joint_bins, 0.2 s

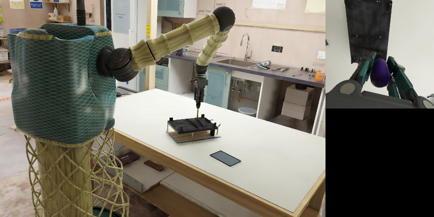R joints 135 49 19 109 110 51 92, 681 -410 228, 2 -1 -100, 83 56 1, 32. Torso joints 739. Base. Camera -1062 -978 800, 85 40 -34, 44 -90 4

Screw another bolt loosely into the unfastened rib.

129 129 128 128 128 128 127 0 128 128 128 128
